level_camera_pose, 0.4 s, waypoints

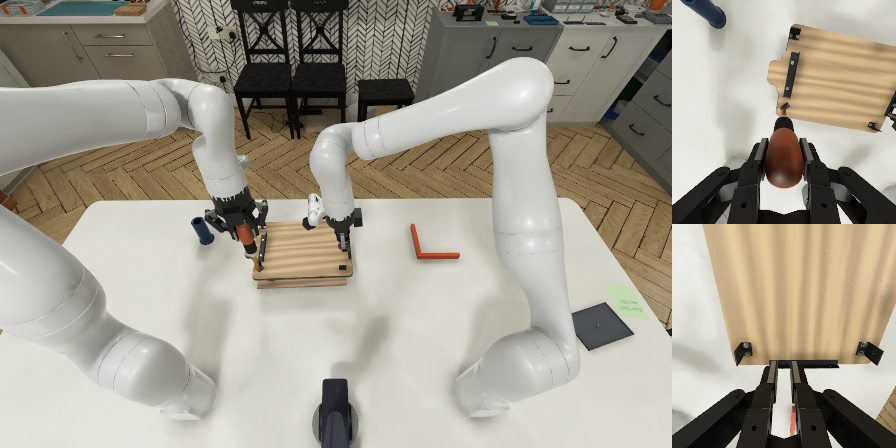R 23 683 493, 11 99 0, -4 0 100, 14. L -212 557 435, 0 100 0, 97 0 23, 34. Camera 1581, 0 77 63, 100 0 0
R506671373511599500496500600014 L447639359500600500597500523034

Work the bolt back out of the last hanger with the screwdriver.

R506673374 L447639359500600500597500523000
